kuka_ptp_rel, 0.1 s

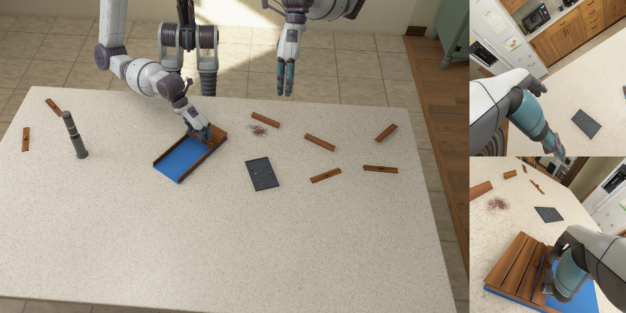R joints 19 16 -45 113 19 -70 -3, 461 112 40, 3 -1 -100, 60 80 1, 4, tips 24 40 133, 27 73 135, 9 56 79. L joints 21 69 7 130 63 -88 34, 520 417 440, 0 -1 -100, -100 0 0, 119, tips 21 14 152, 30 -130 154, 6 -130 154. Torso joints 560. Base. Camera 1633 339 1376, -63 -4 -77, -8 100 1

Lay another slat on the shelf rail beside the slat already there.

R: PTP_REL {A1 0.08, A2 -0.09, A3 -0.06, A4 -0.25, A5 0.00, A6 -0.11, A7 0.00}
R: GRIP(0.0)
